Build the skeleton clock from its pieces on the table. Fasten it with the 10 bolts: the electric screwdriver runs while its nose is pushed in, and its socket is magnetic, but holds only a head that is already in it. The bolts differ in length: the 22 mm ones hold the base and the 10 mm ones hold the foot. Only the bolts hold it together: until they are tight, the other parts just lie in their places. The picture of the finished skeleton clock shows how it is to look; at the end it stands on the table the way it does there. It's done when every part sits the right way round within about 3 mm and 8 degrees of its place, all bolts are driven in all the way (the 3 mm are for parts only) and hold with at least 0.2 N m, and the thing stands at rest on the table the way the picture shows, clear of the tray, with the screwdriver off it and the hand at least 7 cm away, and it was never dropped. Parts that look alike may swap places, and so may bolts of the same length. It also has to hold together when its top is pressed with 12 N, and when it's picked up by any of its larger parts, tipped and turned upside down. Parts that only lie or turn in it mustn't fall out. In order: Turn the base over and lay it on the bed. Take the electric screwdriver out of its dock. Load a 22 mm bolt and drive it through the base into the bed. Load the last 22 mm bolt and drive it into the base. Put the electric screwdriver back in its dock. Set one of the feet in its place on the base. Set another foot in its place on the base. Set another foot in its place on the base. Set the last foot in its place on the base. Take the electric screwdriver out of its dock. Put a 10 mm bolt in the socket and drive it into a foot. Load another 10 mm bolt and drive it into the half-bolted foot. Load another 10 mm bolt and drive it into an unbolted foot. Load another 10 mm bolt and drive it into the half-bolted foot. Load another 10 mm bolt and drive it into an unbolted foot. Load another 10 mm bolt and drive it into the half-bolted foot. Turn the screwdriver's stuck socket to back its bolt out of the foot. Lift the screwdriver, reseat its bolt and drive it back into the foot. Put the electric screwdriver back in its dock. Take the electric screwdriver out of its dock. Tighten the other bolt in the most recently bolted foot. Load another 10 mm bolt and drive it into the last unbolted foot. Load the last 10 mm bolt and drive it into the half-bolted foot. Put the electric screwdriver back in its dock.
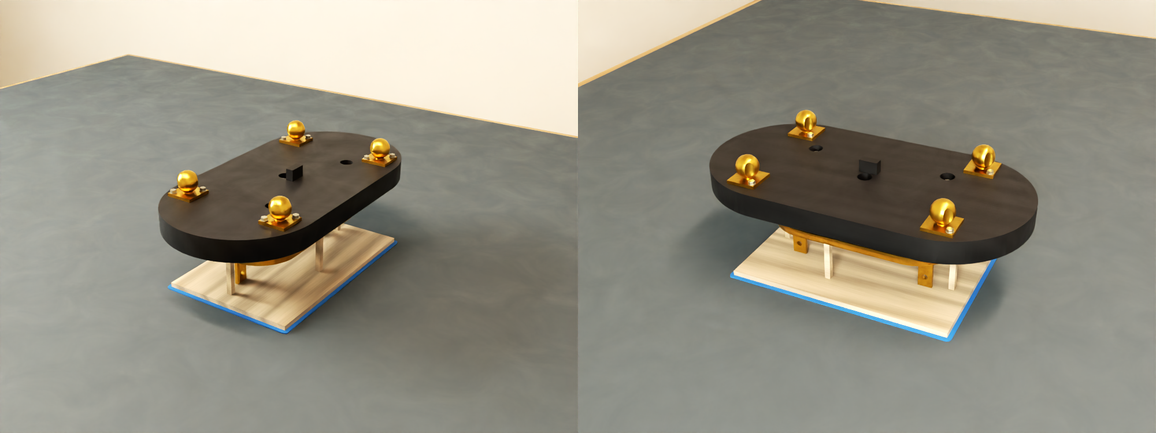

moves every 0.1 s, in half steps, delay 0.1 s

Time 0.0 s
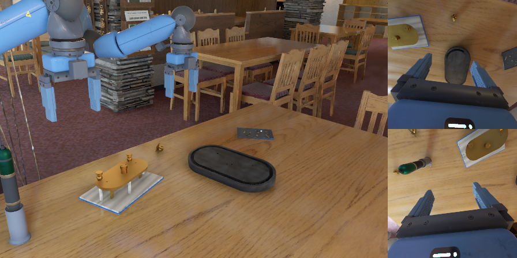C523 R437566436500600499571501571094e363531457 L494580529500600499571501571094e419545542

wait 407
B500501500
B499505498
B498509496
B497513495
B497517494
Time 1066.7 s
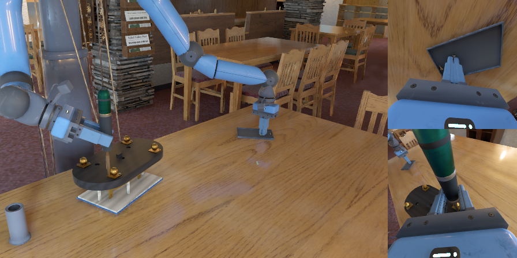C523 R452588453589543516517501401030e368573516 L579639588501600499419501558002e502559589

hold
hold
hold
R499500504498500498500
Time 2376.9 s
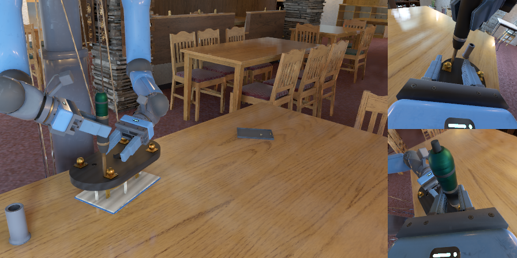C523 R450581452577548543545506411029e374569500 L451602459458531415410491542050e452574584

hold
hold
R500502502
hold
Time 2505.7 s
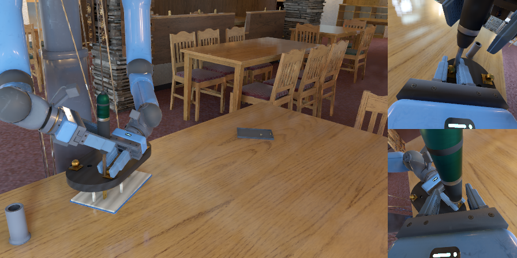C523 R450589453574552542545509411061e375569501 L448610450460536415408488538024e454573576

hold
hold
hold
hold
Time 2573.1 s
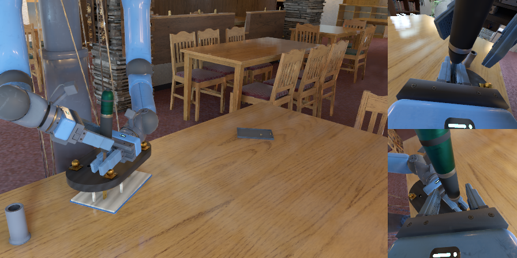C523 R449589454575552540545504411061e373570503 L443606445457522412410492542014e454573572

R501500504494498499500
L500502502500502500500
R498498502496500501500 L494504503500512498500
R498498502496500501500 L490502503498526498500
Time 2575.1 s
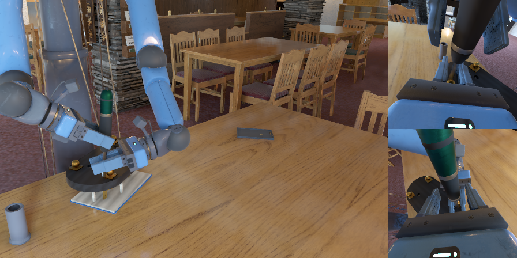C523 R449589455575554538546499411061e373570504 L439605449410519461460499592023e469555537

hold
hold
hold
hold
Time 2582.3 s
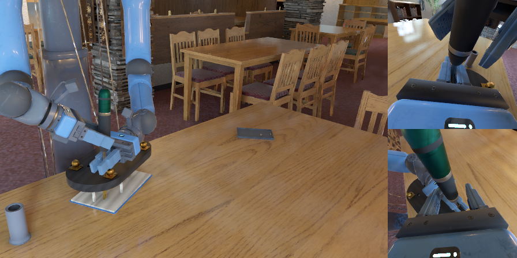C523 R449589454575554538546499411061e373570504 L443605445459521411409499542014e454573573

R500500502498500498500 L503500504502500500514
R498500502497500496500 L503500504502500500509
R496498503499500496500
R496498503497500494500
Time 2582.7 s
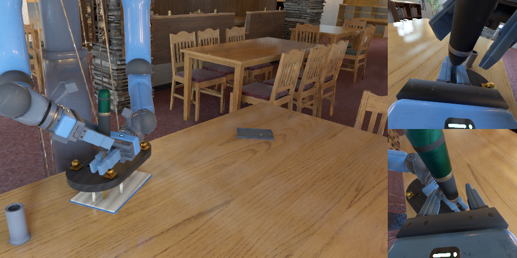C523 R449589454576553538546498411061e373571505 L443605445459521411409499542018e454573573

R496500503497500494500 L498502502500506500500
R494500501499500496500 L494502501500520498500
R494500499499500496500 L492500501499528496500
L493500505499532496500
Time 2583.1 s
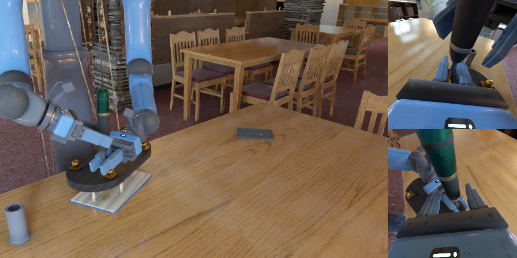C523 R448589455578551537546495411061e372571506 L443605446453521414412499548023e455572571

L491500507498532498500
L493500507498532498500
R500500502 L493500507499532496500
L493500507499532496500
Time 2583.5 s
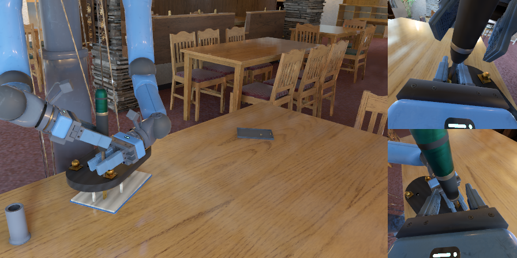C523 R448589455578550537545494411061e371571506 L441605447435521427426502567023e458570563

L495500507499532496500
L495500507499532496500
L495500507500532498500
L495500507500532498500
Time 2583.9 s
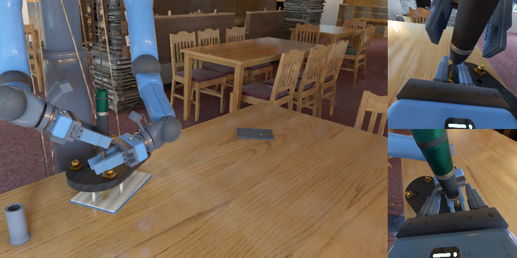C523 R448589455578550537545494411061e371571506 L440605448420522444444505583023e463565552

L497498507500526498500
L499498504500514498500
L500500502
hold
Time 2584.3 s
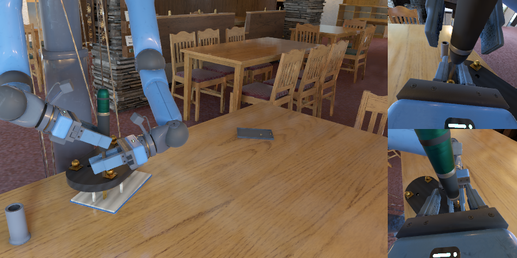C523 R448589455578550537545494411061e371571506 L439605449411523460460506591023e467559542

hold
hold
hold
hold
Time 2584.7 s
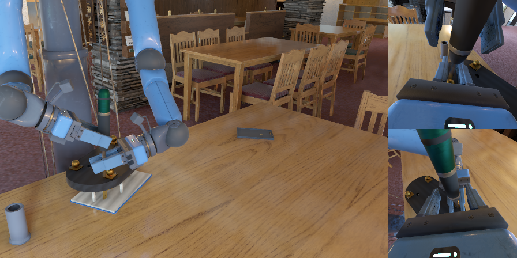C523 R448589455578550537545494411061e371571506 L439605450411523460460506591023e467559542

hold
hold
hold
hold
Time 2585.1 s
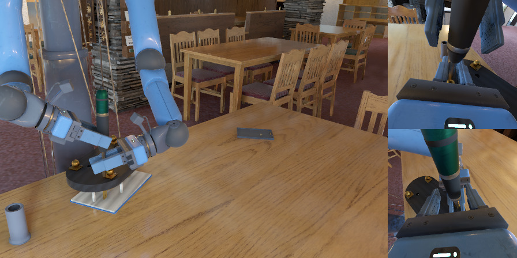C523 R448589455578550537545494411061e371571506 L439606450411523460460506591023e467559542

hold
hold
hold
hold
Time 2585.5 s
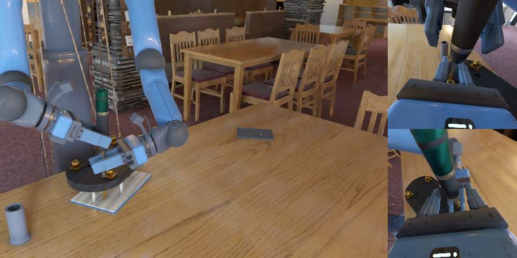C523 R448589455578550537545494411061e371571506 L439606450411523460460506591023e467559542

hold
hold
hold
hold
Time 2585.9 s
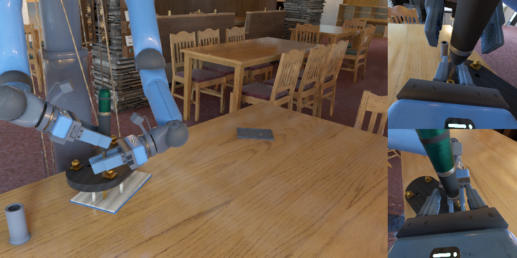C523 R448589455578550537545494411061e371571506 L439606450411523460460506591023e467559542

hold
hold
hold
hold
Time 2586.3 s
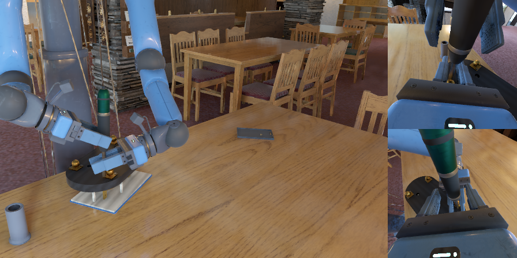C523 R448589455578550537545494411061e371571506 L439606450411523460460506591023e467559542

hold
hold
hold
hold
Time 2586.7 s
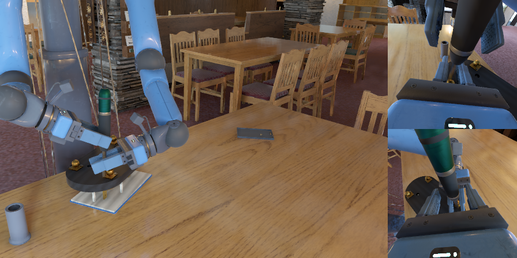C523 R448589455578550537545494411061e371571506 L439606450411523460460506591023e467559542

hold
hold
hold
hold
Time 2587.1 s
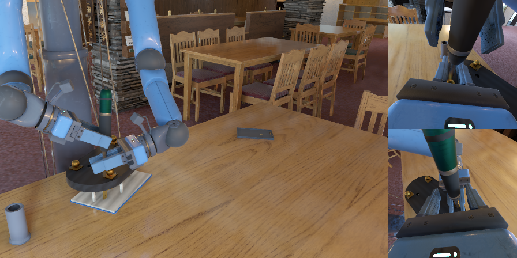C523 R448589455578550537545494411061e371571506 L439606450411523460460506591023e467559542

hold
hold
hold
L498500500500500498500
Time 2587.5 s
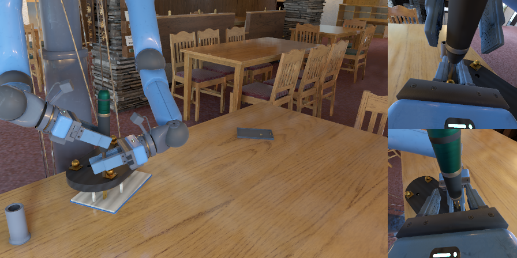C523 R448589455578550537545494411061e371571506 L439606450411523460460506591023e467559542

L498500500497500496477
hold
hold
hold
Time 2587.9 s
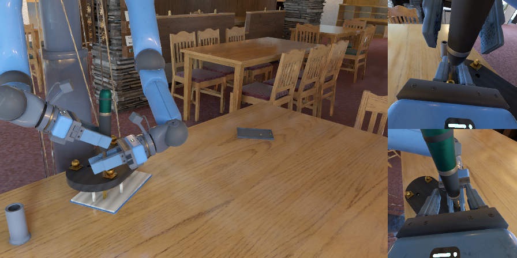C523 R448589455578550537545494411061e371571506 L439606449412524459460508591022e467559542

hold
hold
hold
hold
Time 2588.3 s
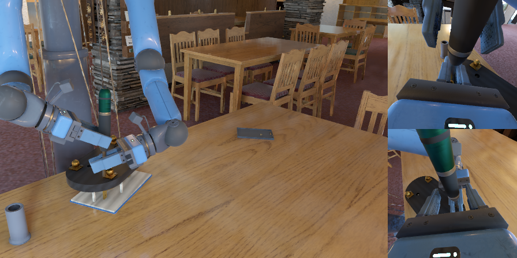C523 R448589455578550537545494411061e371571506 L439606450412524460460507591014e467559542

hold
L502498498500492500500
L502498498500486500500
L503500495500482500500
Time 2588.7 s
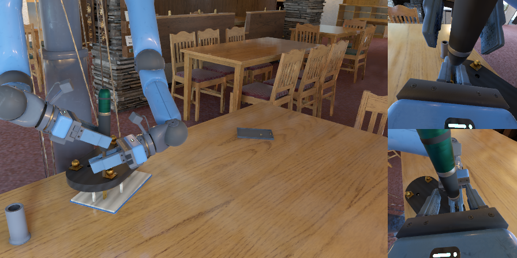C523 R448589455578550537545494411061e371571506 L439606449413524458458507590014e466560544

L503500495500480500500
L503500495498480500500
L503500495498482500500
L506500497500482500500
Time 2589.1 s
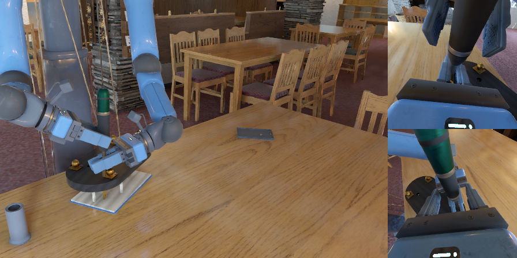C523 R448589455578550537545494411061e371571506 L440606448420524445445507583014e463565552

L506500497500480500500
L506500497500480500500
L506500497500480498500
L508500497500482500500
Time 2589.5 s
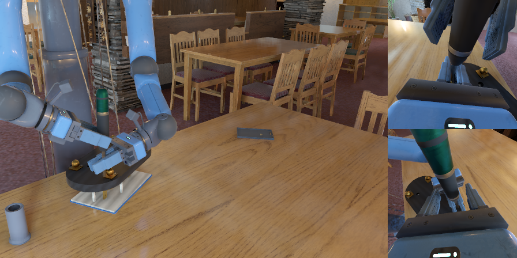C523 R448589455578550537545494411061e371571506 L440606447428523434434507575014e460568559

L508500497500482500500
L508500499500480498500
L508502499502480498500
L508500499502482500500
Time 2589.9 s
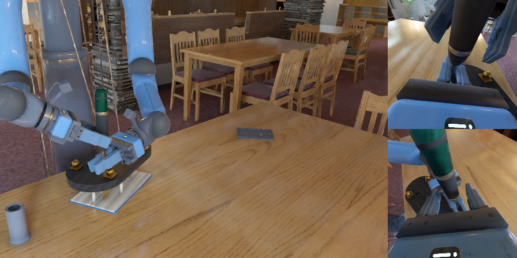C523 R448589455578550537545494411061e371571506 L441605446439523424424507564014e457571565

L508500499500482500500
L508500499500480500500
L508500499500480500500
L508502499500480498500
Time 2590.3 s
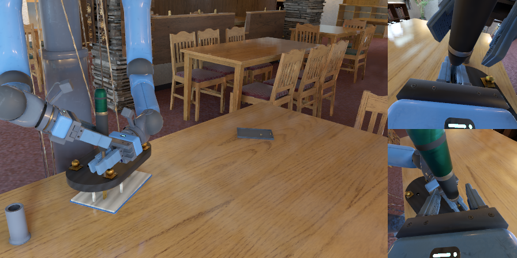C523 R448589455578550537545494411061e371571506 L442605446450523417415506553014e455572570

L508502501500482500500
L506502501502488500500
L504502501
hold
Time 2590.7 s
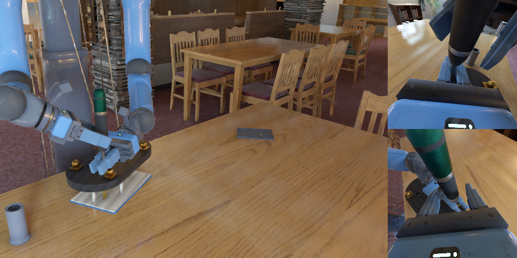C523 R448589455578550537545494411061e371571506 L443605445461523411409506542014e453573574

hold
hold
hold
hold
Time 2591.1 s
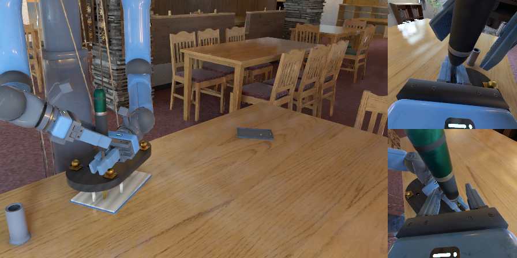C523 R448589455578550537545494411061e371571506 L443606445461523411409506541014e453573574

L503502504500500500514
R500498500500500498500 L503502504500500498509
R498498500499500496500
R498498502499500496500
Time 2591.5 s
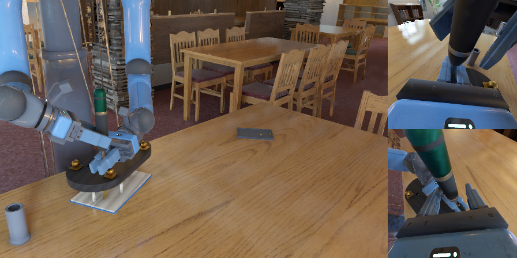C523 R448589455578550537545494411061e371571506 L443606445461523411409506541016e453573574

R498500502501500496500 L498500500502506500500
R498500500501500496500 L494500501502520500500
R498500498 L492500501502528498500
R500500498500500498500 L492500503502532498500
